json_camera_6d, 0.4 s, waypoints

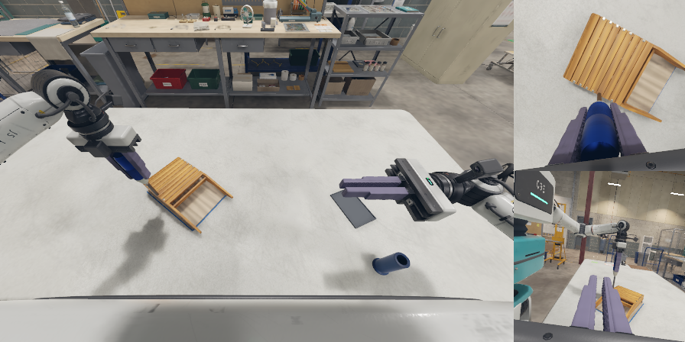R 193 36 361, -100 0 0, 0 -79 62, 10. L -361 9 522, 0 61 79, 100 0 0, 37. Base. Head 0 52. Camera 611, 0 -62 -79
{"right": {"position": [0.193, 0.036, 0.361], "rotation": [-0.002, -0.618, -0.786, 0.003, -0.786, 0.618], "gripper": 0.010}, "left": {"position": [-0.361, 0.009, 0.522], "rotation": [0.007, -0.790, 0.613, 1.000, 0.005, -0.005], "gripper": 0.037}, "base": [0.000, 0.000, 0.000], "head": [0.001, 0.907]}

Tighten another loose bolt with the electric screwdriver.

{"right": {"position": [0.192, 0.036, 0.361], "rotation": [-0.004, -0.620, -0.785, 0.004, -0.785, 0.620], "gripper": 0.010}, "left": {"position": [-0.361, 0.012, 0.526], "rotation": [0.007, -0.791, 0.612, 1.000, 0.007, -0.003], "gripper": 0.000}, "base": [0.000, 0.000, 0.000], "head": [0.003, 0.909]}
